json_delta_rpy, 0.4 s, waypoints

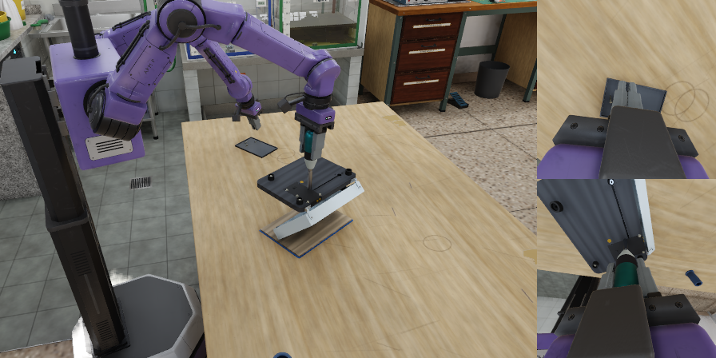R 507 -391 291, -9 -2 -100, 17 -98 0, 35. L 617 214 75, 37 18 -91, 44 -90 0, 5. Base. Camera 7 -1210 827, 35 76 -55, 90 -43 -1

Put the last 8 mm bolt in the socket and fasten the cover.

{"right": {"position": {"x": 0.5, "y": -0.1, "z": 37.9}, "rotation": {"roll": 0.2, "pitch": 0.1, "yaw": 0.1}, "grip": 0.01}, "left": {"position": {"x": 1.4, "y": -0.4, "z": -41.0}, "grip": 0.08}}
